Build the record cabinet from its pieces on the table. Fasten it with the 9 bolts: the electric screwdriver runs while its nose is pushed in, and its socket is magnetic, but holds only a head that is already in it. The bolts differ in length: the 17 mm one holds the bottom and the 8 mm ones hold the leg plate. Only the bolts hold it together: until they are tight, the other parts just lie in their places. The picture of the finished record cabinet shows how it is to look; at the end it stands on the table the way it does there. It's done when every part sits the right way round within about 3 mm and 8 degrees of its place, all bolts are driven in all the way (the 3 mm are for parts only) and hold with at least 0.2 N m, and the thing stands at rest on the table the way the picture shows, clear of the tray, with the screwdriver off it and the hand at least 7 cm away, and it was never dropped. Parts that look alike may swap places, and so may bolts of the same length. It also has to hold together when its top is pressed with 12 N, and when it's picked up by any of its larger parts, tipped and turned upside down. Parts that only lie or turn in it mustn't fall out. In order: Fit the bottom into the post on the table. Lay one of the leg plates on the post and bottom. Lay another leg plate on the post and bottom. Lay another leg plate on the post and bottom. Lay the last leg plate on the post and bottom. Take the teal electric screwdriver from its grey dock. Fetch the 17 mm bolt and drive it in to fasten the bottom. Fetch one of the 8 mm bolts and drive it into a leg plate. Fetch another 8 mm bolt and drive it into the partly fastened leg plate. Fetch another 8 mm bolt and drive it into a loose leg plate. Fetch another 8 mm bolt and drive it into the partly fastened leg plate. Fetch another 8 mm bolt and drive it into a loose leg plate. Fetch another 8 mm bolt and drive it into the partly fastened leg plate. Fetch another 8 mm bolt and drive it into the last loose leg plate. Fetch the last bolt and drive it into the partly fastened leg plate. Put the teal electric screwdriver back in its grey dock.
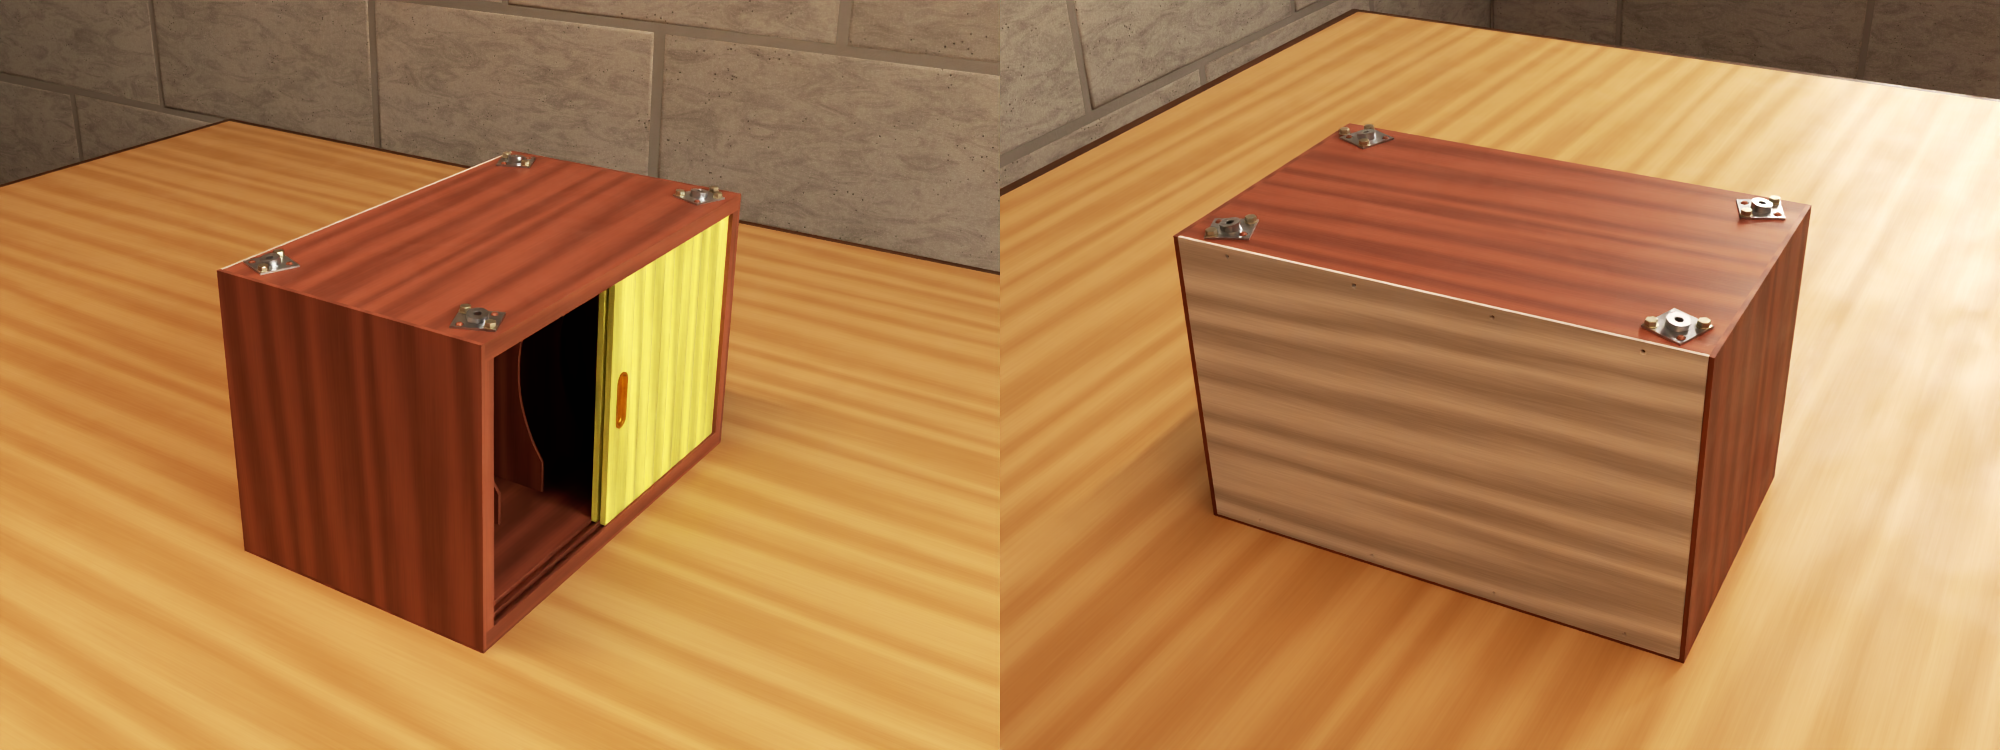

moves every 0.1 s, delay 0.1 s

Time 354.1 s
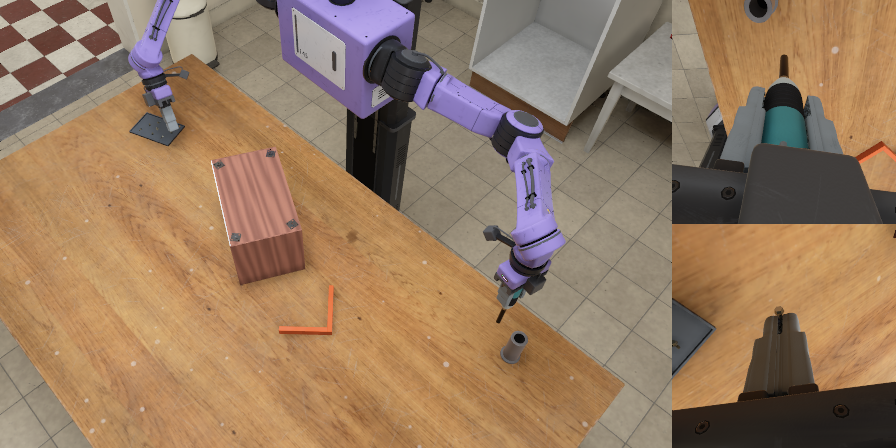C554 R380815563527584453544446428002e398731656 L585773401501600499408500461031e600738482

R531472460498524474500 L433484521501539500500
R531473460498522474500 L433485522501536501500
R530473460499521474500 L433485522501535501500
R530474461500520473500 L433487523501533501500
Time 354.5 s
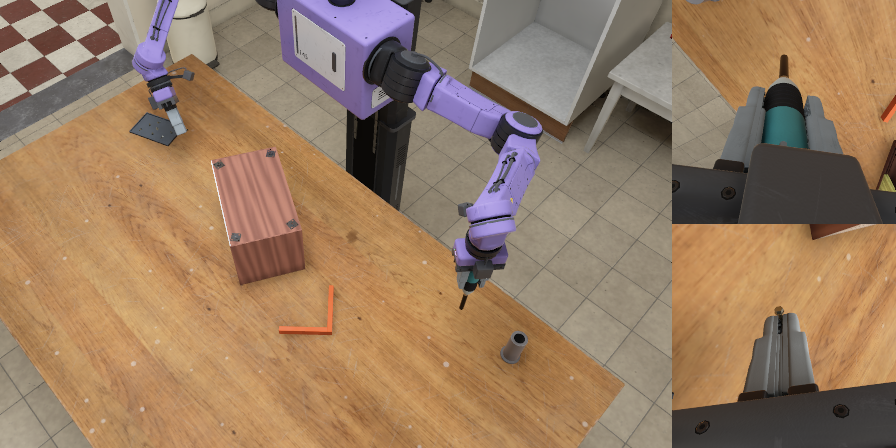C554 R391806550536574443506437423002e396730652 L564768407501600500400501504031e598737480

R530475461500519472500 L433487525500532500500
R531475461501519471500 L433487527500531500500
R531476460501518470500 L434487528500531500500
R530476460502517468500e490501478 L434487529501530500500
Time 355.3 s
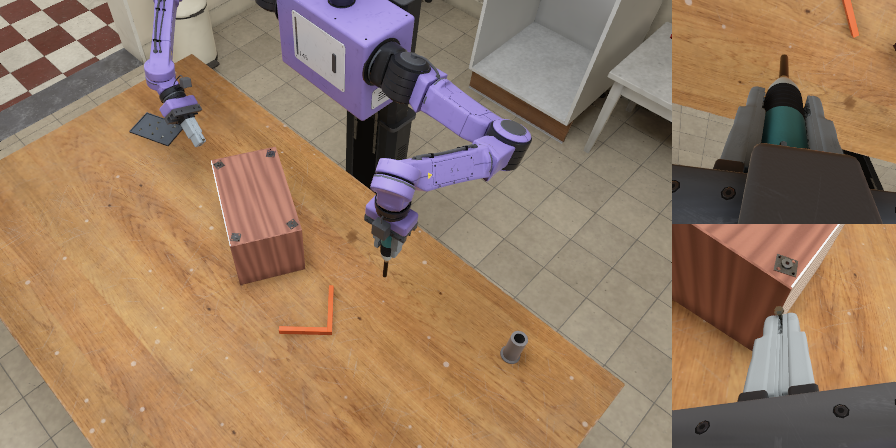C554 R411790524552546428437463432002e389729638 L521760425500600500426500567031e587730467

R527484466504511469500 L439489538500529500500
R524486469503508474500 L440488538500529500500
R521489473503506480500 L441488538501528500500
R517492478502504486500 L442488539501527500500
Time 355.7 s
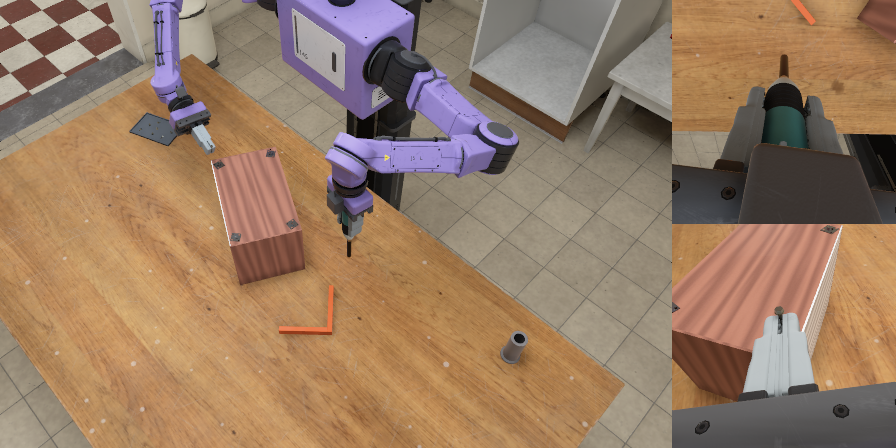C554 R420785512556531423421492439002e386732630 L501756436500600499451501587031e576725460

R513495484 L442488541500525501500
R508497489 L443489543500522501500
L444489544500516501500
L445490545
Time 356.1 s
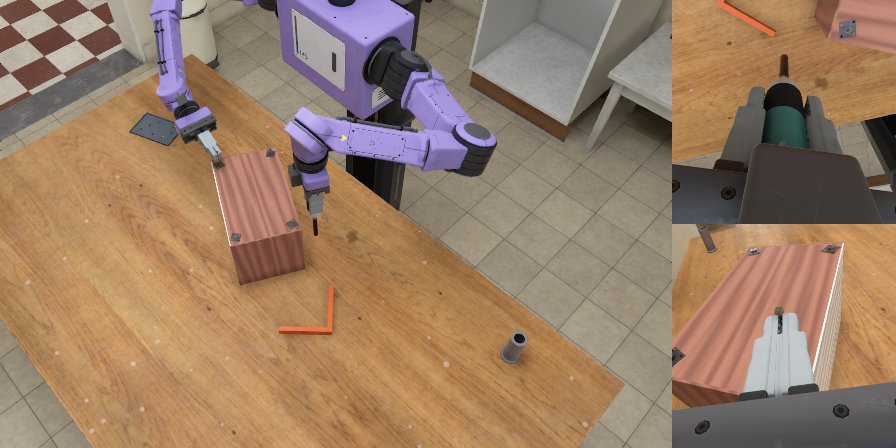C554 R424783507557527422419500441002e386733626 L485753448500600499474501597031e565721456

L446490546500504500500
L447489547e446481497
L448489548
L448490549
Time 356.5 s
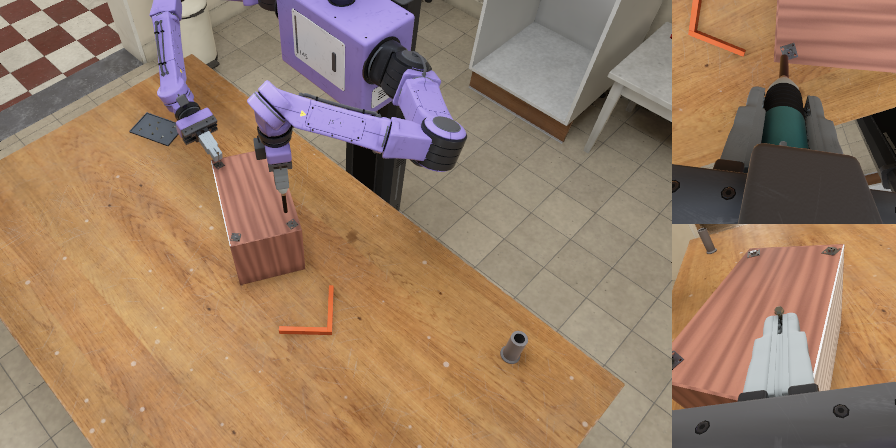C554 R424783507557527422419500441002e386734625 L465749464501600499482501598031e543712453

L449491550e444483509
L450492551
L451492552
L452493552e445487520
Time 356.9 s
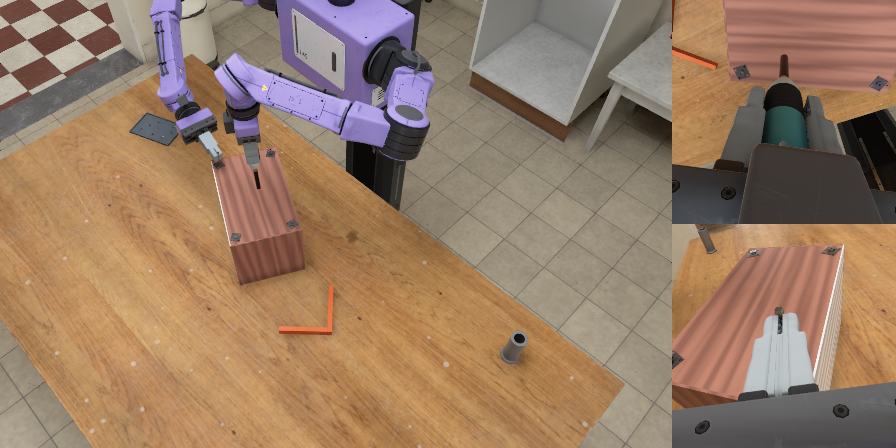C554 R424783507557527422419500441002e386734625 L448747480501600499482501598031e525706457

L454495550
L458497547
L464500541e459496523
L470501533
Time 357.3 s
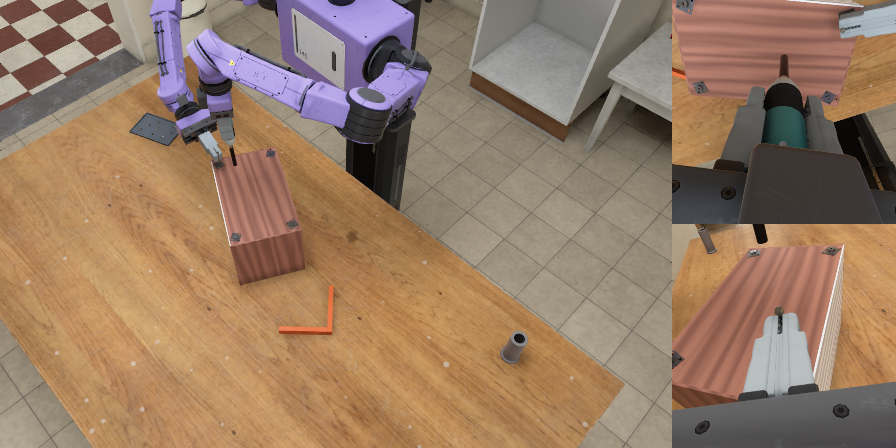C554 R424783507557527422419500441002e386733625 L435746494501600499483501598031e512703463

L479502523
L487501514
R501500500 L494501507
hold
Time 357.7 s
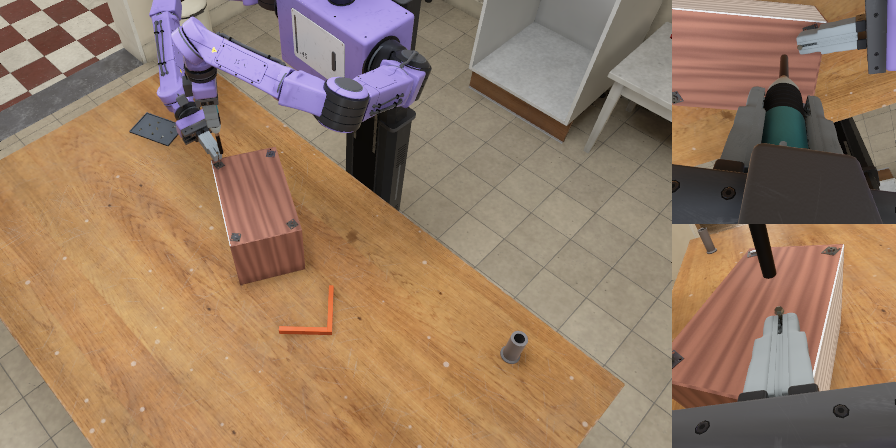C554 R424783507557527422419500441002e386733625 L426746504500600499482501598031e502703469

hold
hold
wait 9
L500499500500498500500
L499500501500489500500
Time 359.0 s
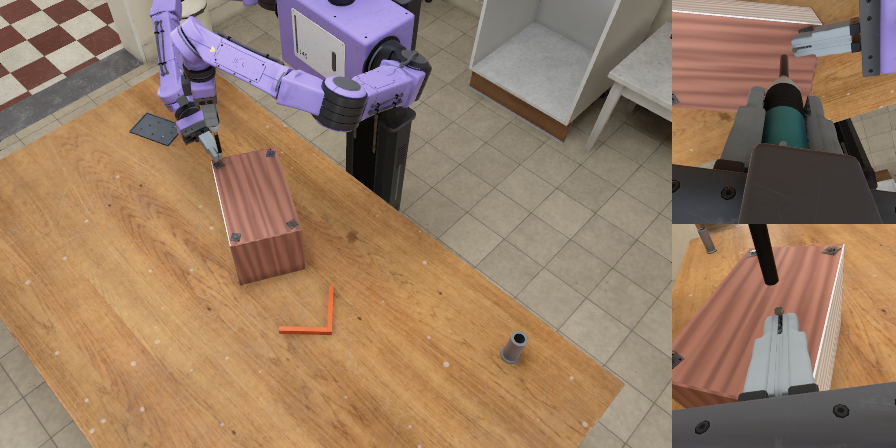C554 R424783507557527422419500441002e386733625 L426746504500600500482500598031e502703469

L498501503500477500500
L496503505500463501500e500488507
L495503506500453501500
L495504506500453501500e499486510
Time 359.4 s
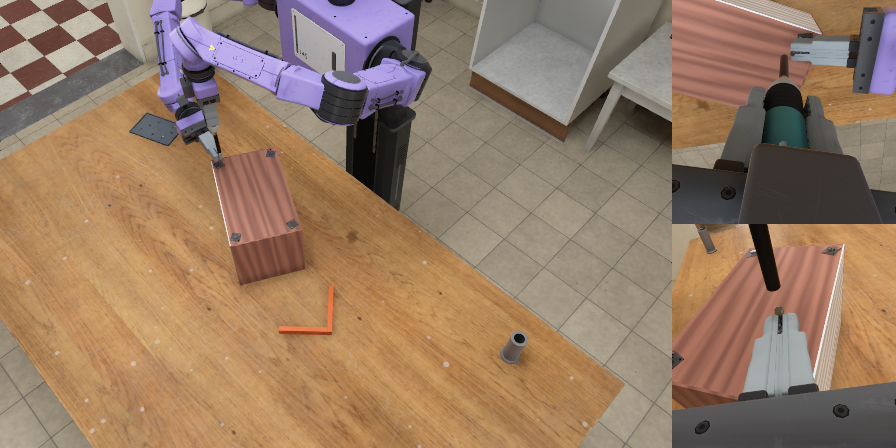C554 R424783507557527422419500441002e386734625 L425747505500600500456500590031e502700470

L496504505500459500500
L497504503500473500500
L499503502
hold
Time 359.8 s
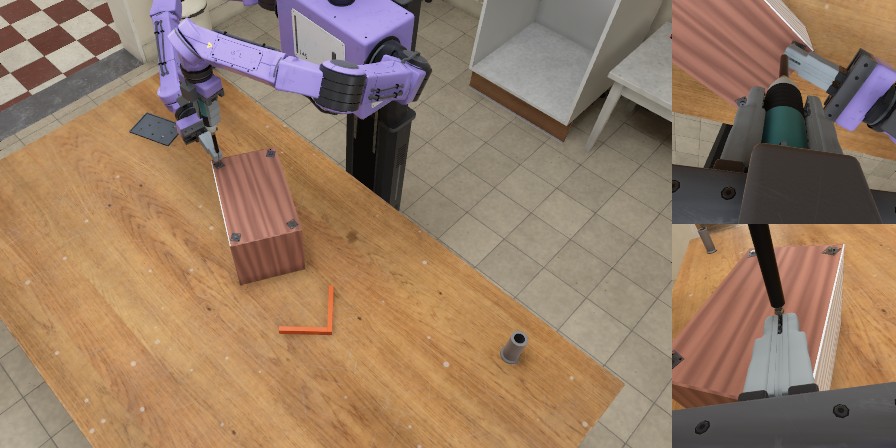C554 R424783507557527422419500441002e386734625 L424749506500600500422500563031e501696474

hold
hold
hold
L500499500
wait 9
L500500501
L500500501500501500500
L500501501500512500500
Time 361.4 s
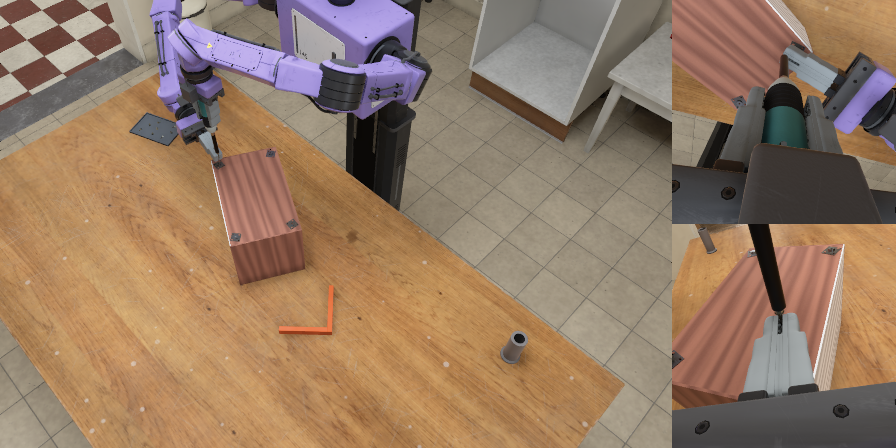C554 R424783507557527422419500441002e386734625 L423749506500600500421500562031e501695474

L500501500500526500500
L500501500500537500500
R500499500 L500501500500542500500
L501501500500544500500
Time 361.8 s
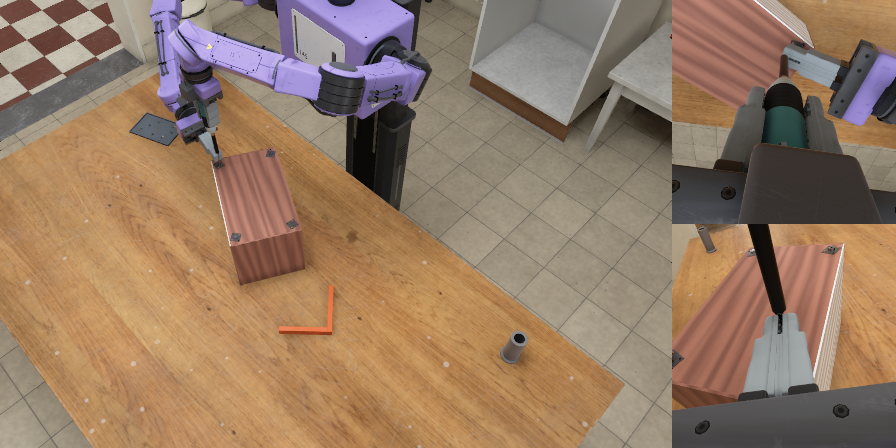C554 R424783507557527422419500441002e386733625 L423750507500600500442500581031e500698473

L501500500500544500500
L501500500500544500500
L501500500500544500500
L501501500500544500500
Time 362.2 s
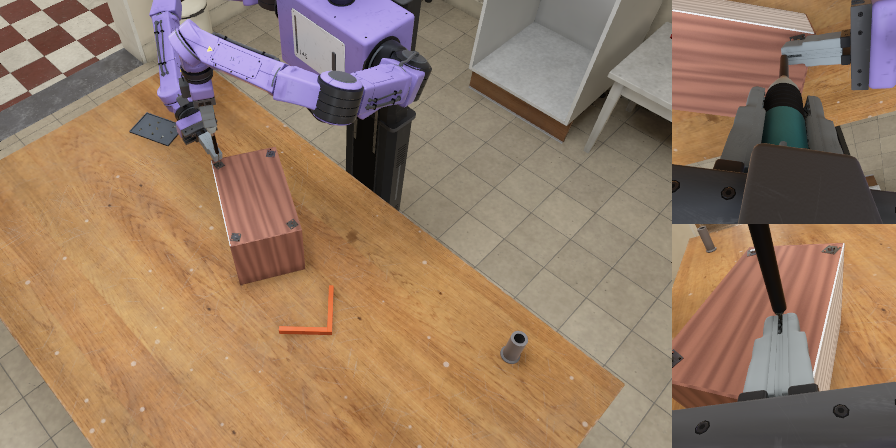C554 R424783507557528422419500441002e386733625 L424750507500600500488500599031e500702471

L500500500500543500500
L500500500500531500500
R501499500499500499500 L500500500500518500500
hold
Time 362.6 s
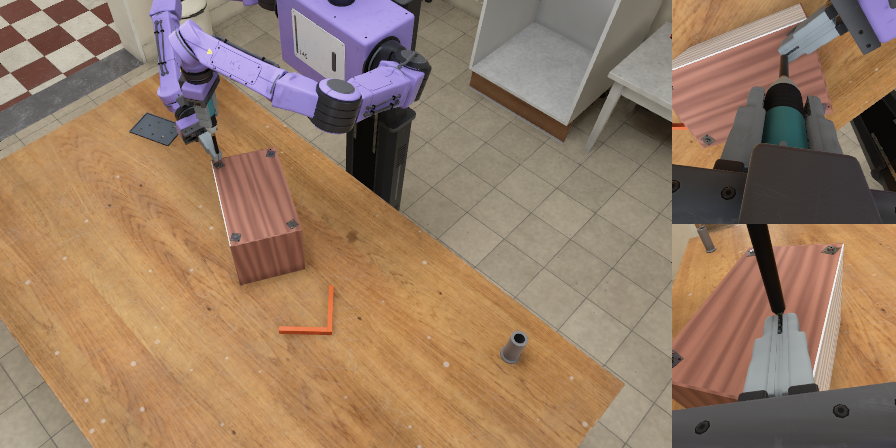C554 R424783507557528422419500441002e386733625 L424750507500600500531500595031e499706470

hold
hold
R500499500500500500500
hold
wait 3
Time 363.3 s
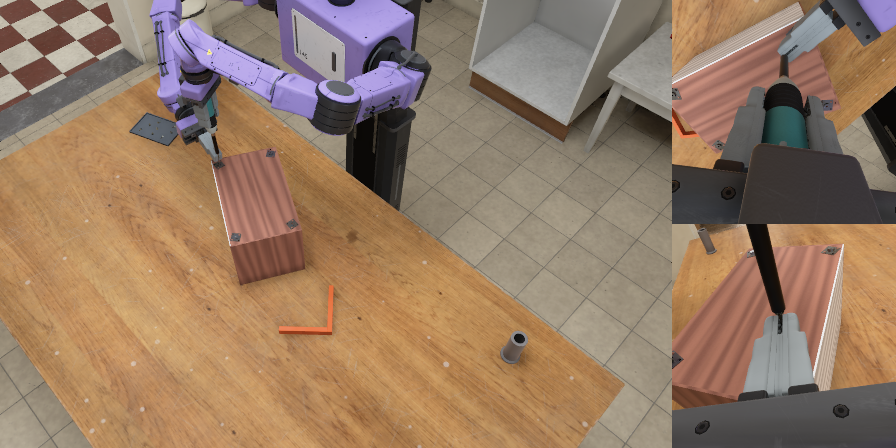C554 R424783507557527422419500441002e386734625 L424750507500600500534500594031e499706470

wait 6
L500500500500494500500
L500500500500481500500
L500500500500468500500
L500500500500459500500
L501499500500456500500
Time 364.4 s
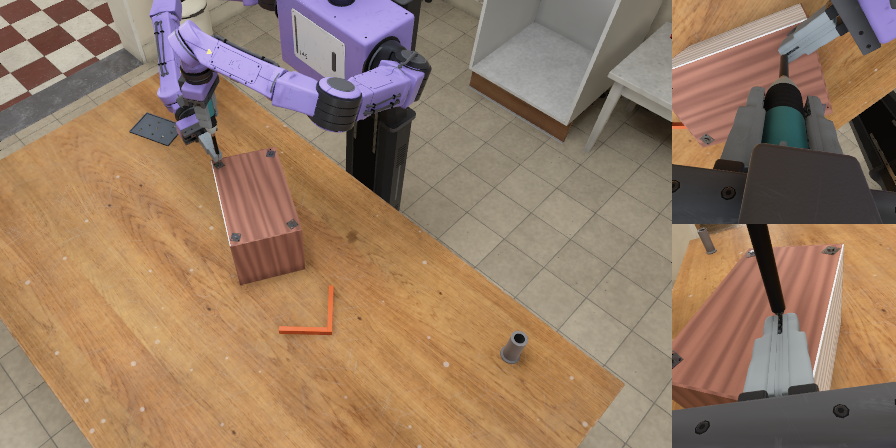C554 R424783507557527422419500441002e386734625 L424750506500600500512500599031e500702471

L500499500500456500500
L500500501499456500500
L500499500500456500500
L500499500500456500500
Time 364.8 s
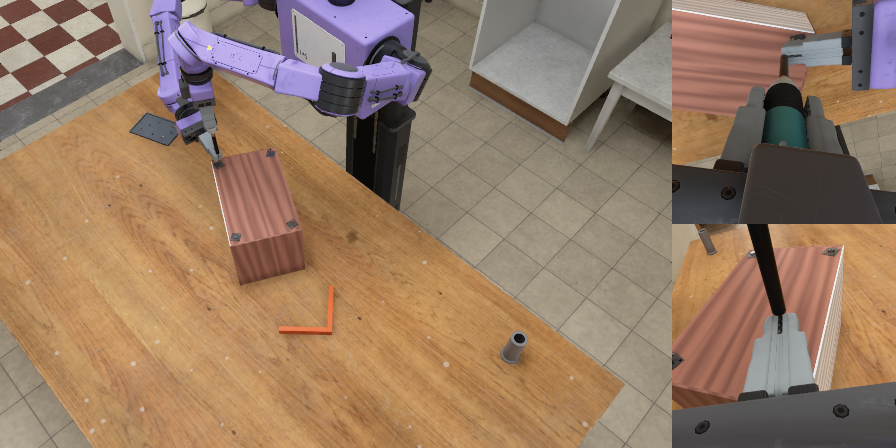C554 R424783507557527422419500441000e386734625 L424750506500600500463500593031e501694475

L501499500500456500500
L501500500500462500500
hold
L500499500500488500500
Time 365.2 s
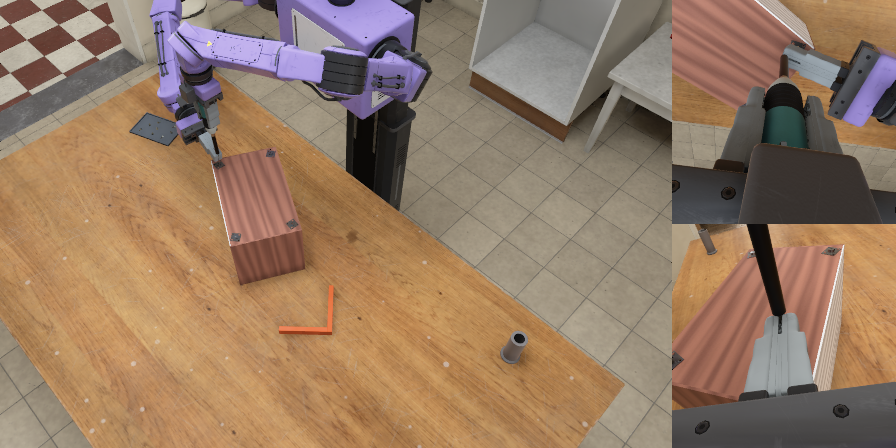C554 R424783507557527422419500441001e386734625 L423750506500600500425500566031e503688479

hold
hold
hold
hold
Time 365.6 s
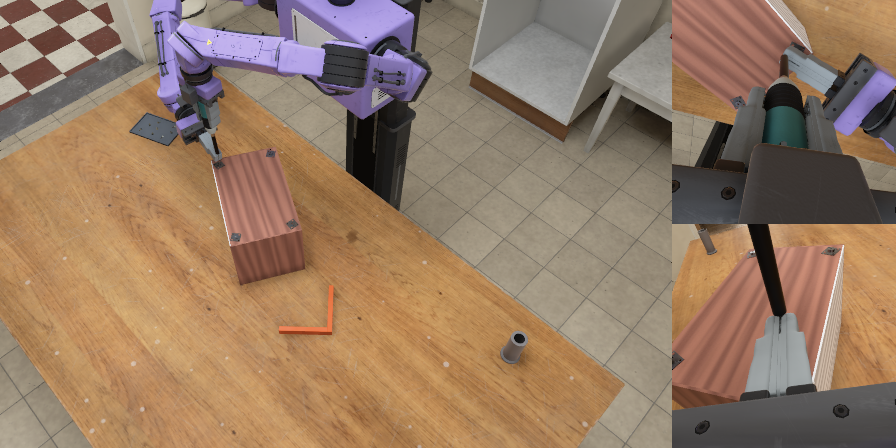C554 R424783507557527422419500441000e386734625 L423750506500600500421500561031e503688479

hold
hold
hold
hold
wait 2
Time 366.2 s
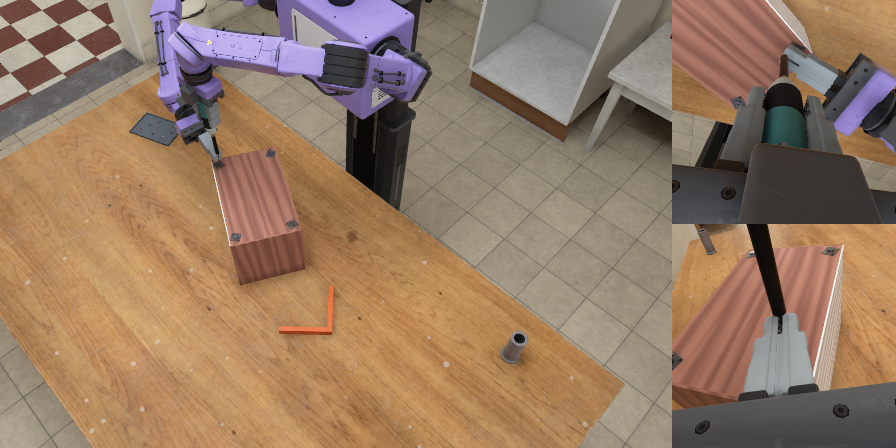C554 R424783507557527422419500441002e386734625 L423750506500600500421500561031e503688479

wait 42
R501500501500500500515
R501500501500500500508
hold
R500500500
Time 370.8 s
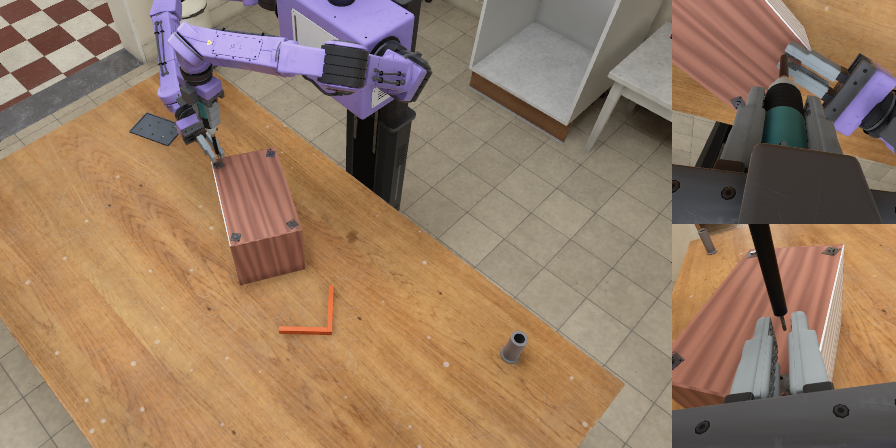C554 R424783507557527422419500441009e386734626 L423750506500600500421500561031e503688479

hold
R498499502 L501497500
R496498506 L502494501500502500500
R492498513 L504488503500507500500
R488499522501501498500 L511486507500515500500
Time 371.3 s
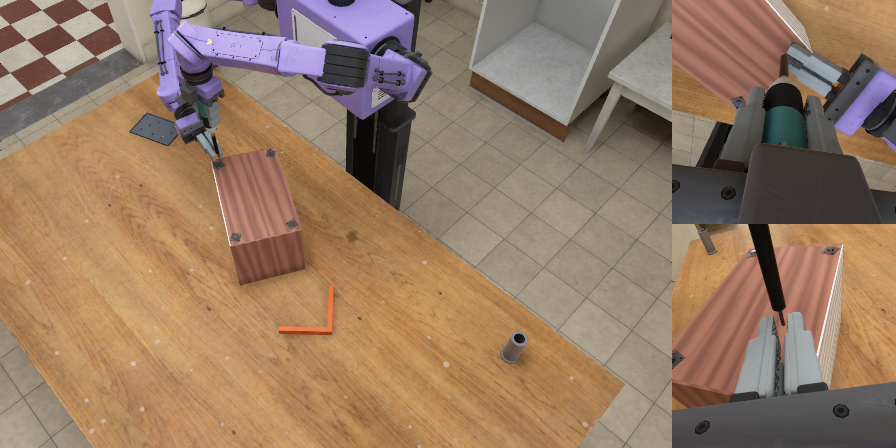C554 R423783508557527422419500441009e386734626 L424749506500600500422500562031e503687479

R483502534502501497500 L521487514500527500500e514499490
R479506543503501496500 L534493521500538500500
R475510551504501495500 L545502528500545500500e521507479
R473515556505501495500 L551512531500548500500
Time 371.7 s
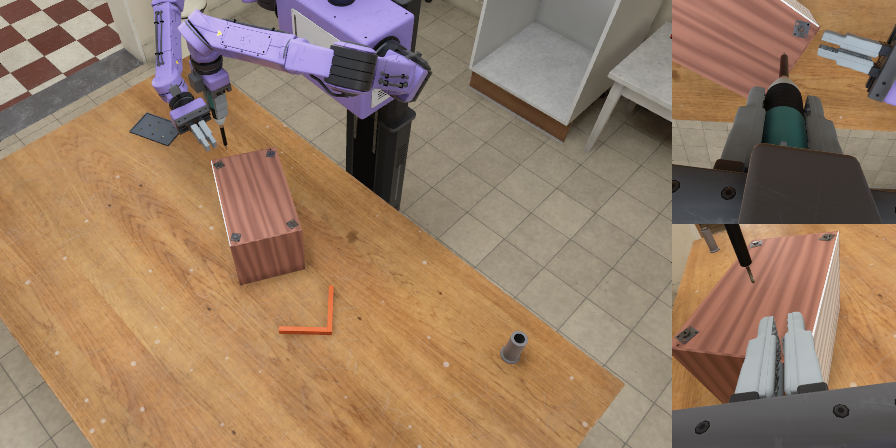C554 R416784521556527422418505443009e389732638 L433746512499600500450500587031e509687475

R471519558507501497500 L552522532500547500500e516517477
R470523558511501501500 L547527530500544499500
R468526558517501506500 L539528526500539499500
R466529558522501510500 L529525519500531499500e500519487
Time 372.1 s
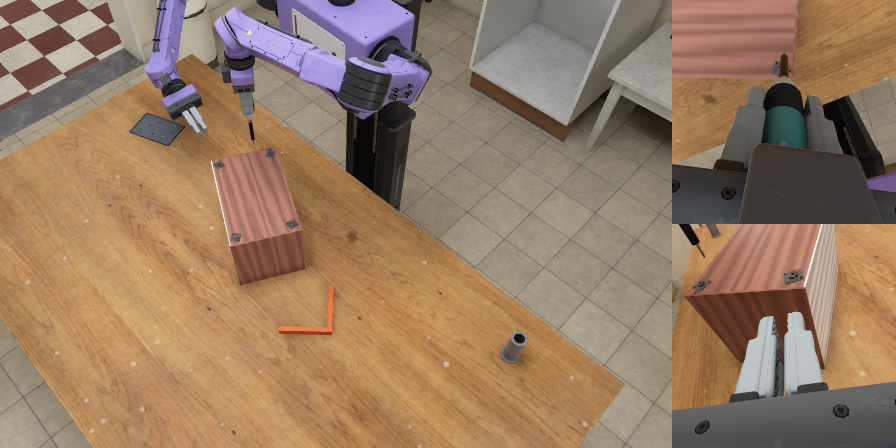C554 R408790537556532423417510445009e394732649 L447753521499600500493500600031e513691470

R464531557526501513500 L520519512500522500500
R461533555529501515500 L511512506501512500500
R458533554530502516500 L506506502501506500500
R455534553530502516500 L502502501
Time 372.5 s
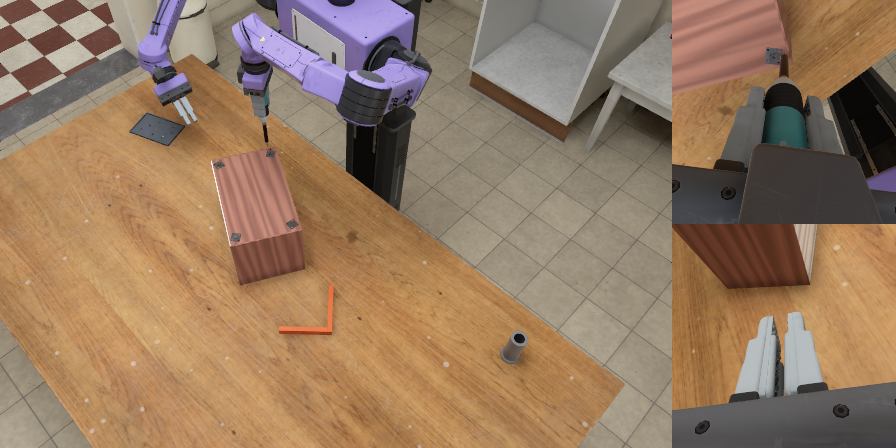C554 R394801557547563438415514450009e402733661 L453759525499600500518500598031e513697466

R452534553530503517500
R450533552531503518500
R448532550531503519500
R447532548532503519500
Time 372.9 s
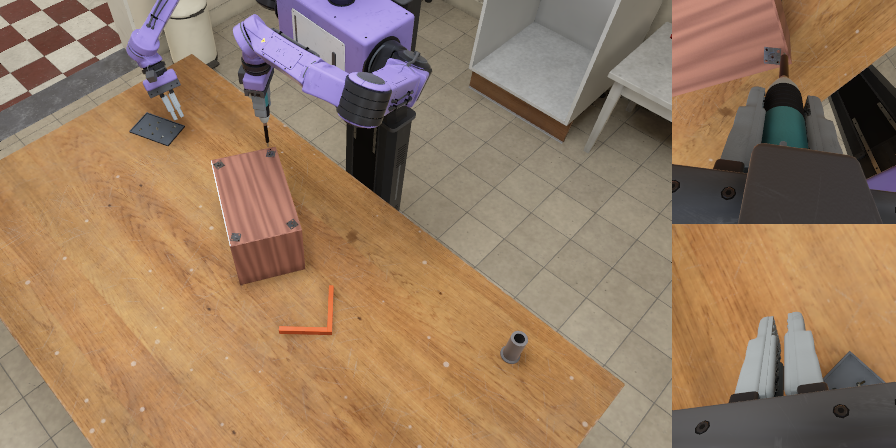C554 R381810572533584458411513456009e403734663 L453760525499600500519500598031e513697466

R446532545532504521500e485492481
R446532543532504521500
R447532540531504521500e480493471
R450531535527503519500
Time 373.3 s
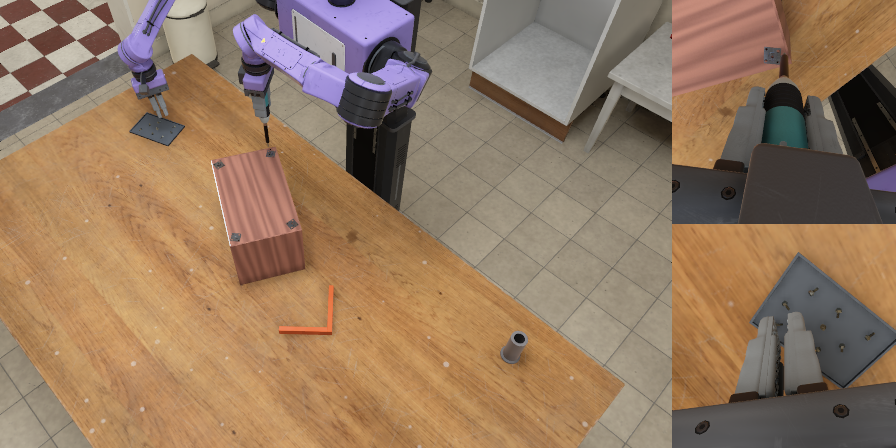C554 R362822588509599494407507464009e397730655 L454760525499600500519500598031e513697466

R457530529520502515500
R466526521513501510500
R477520514507501506500
R487514509
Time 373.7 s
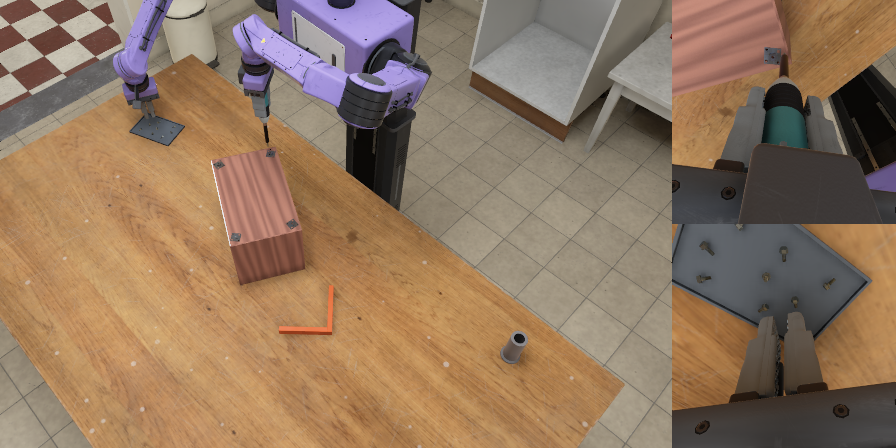C554 R350831596497599512406501467009e392729646 L453760525499600500519500598031e513698466

R494507504
hold
hold
R500500500
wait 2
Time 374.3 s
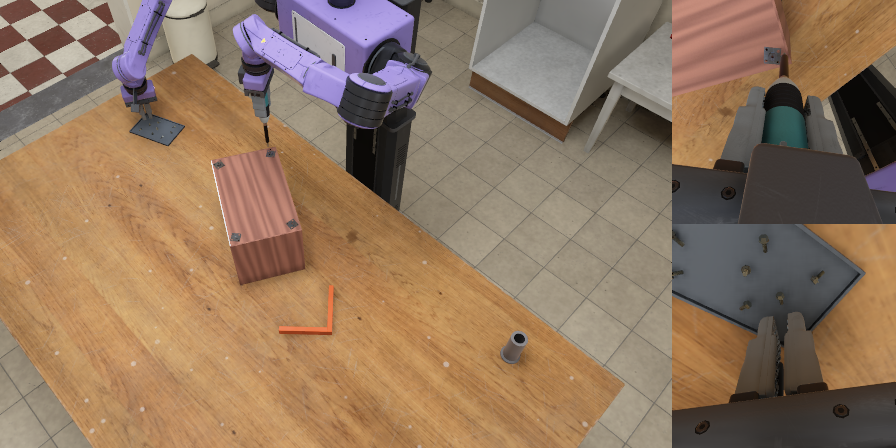C554 R348833597495599513406500467009e391730645 L453760525499600500519500598031e513698466

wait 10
R500501500 L501500500
R500504500 L501502500
R500507500 L502505500
R501511500 L503507500
R501512500 L504508500
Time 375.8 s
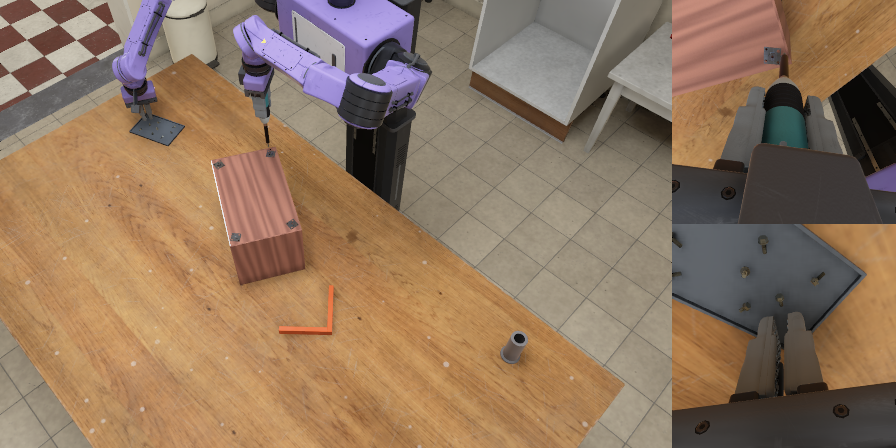C554 R348835597495599513406500467009e391730644 L454761525499600500519500598031e513698466

R500512500500501500500 L503507500
R500509500 L502505500
R500506500 L501503500
R500504500 L500502500
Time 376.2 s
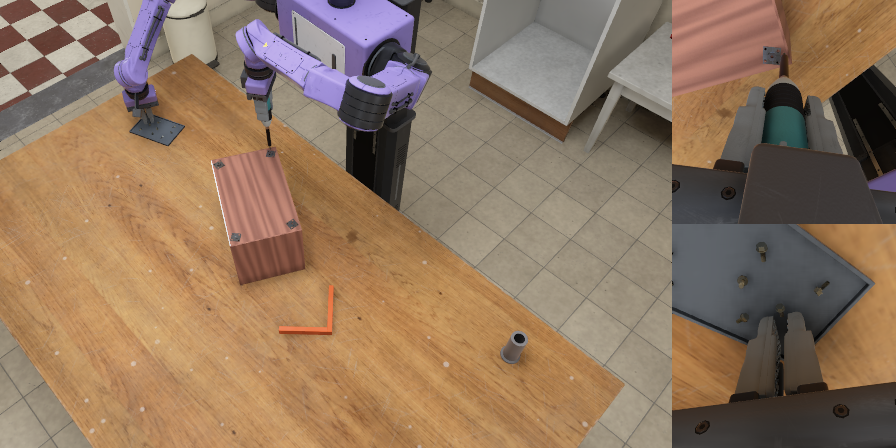C554 R348838597495599513405500468009e390731642 L455763525499600500519500598031e513699465

hold
hold
hold
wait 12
R500500500500500500491
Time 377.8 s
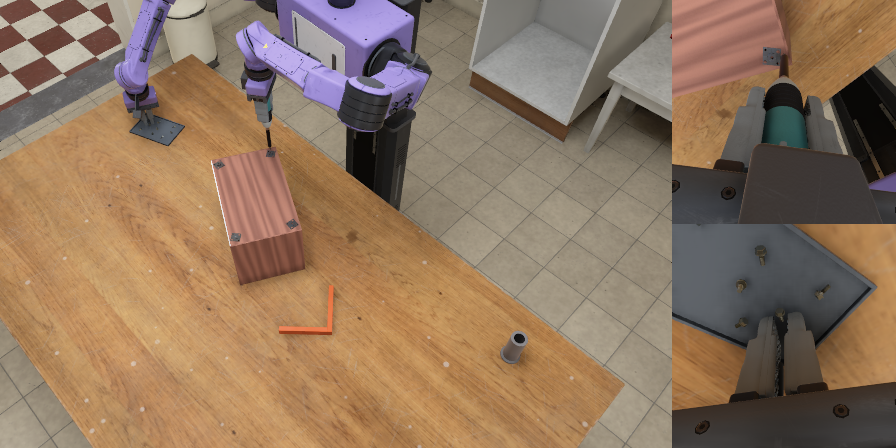C554 R348839597496599513405500468009e390731641 L455764525499600500519500598031e513699465

hold
hold
hold
R500499500 L500500500
R500497500 L500502500
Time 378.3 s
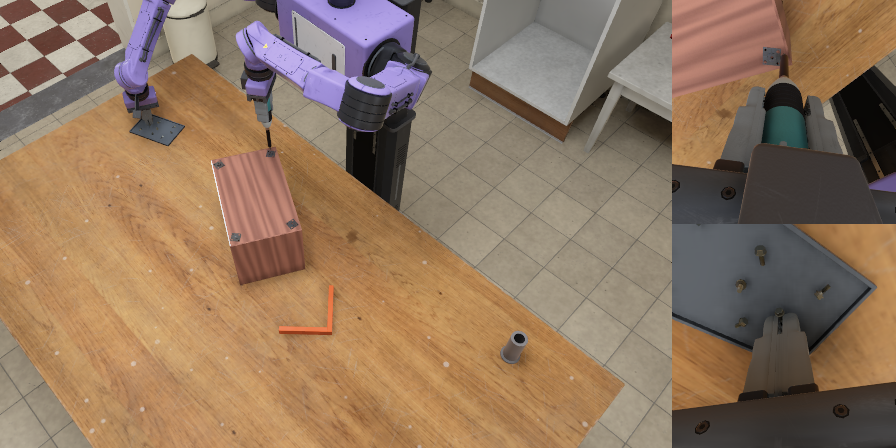C554 R348839597496599513405500468002e390731641 L455764525500600500519500598031e513699465

R502492498499499499500 L500504500
R506485493496499497500 L500505500
R513477485491498494500 L500506500
R522470474485496490500 L501507500
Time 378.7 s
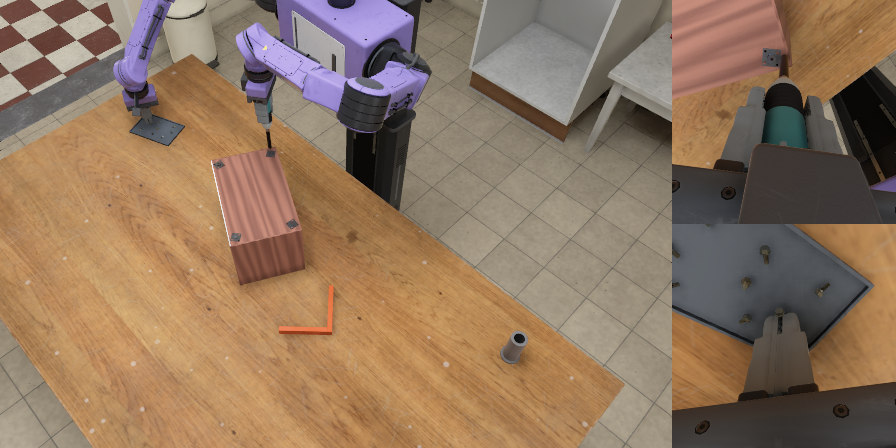C554 R349836596497599511406501467002e391730642 L455765525500600500518500598031e513700465

R530466466481495487500 L501507500
R536465458479494486500 L501507500
R539465453479494486500 L500506500
R541466449480495487500e505503509
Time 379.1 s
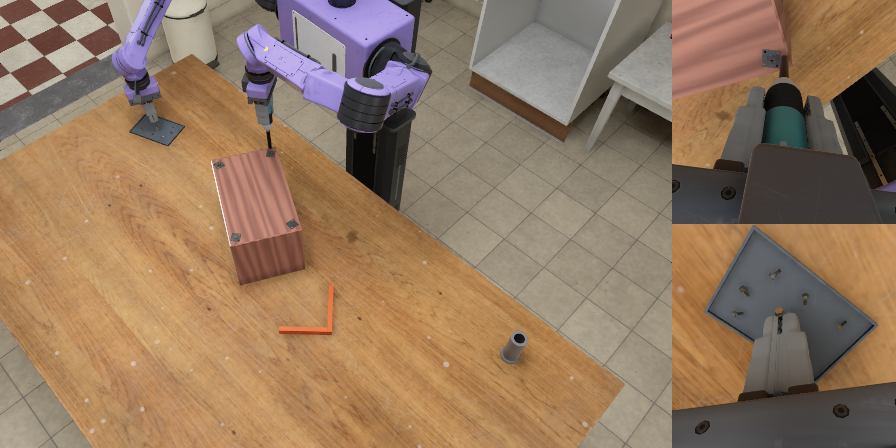C554 R359825585510599491408506461002e394730650 L455766525499600500518500598031e513700465

R541467448481495488500
R543468448482496488500 L500506501500500500500
R543468448483496489500
R543467448483496490500
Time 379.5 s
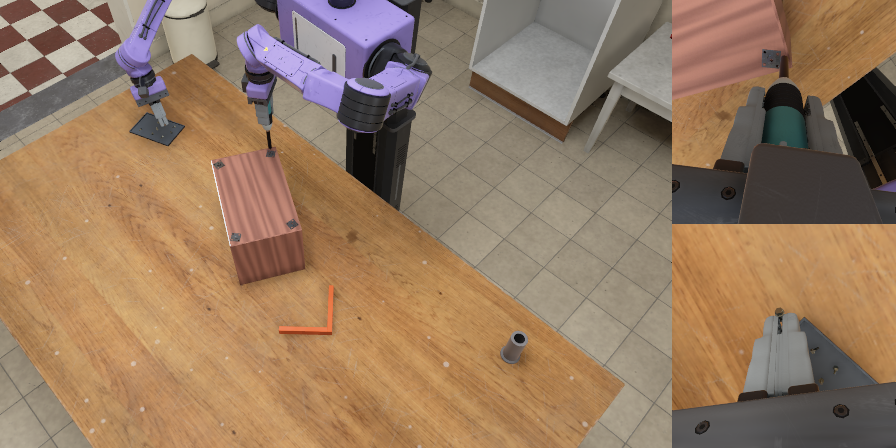C554 R374813567525592469411509454002e395730652 L455766526499600499518501598031e512700465

R542468448483496491500 L500506500
R542469449483497491500
R542471449483497491500e494499489
R543472448483497491500
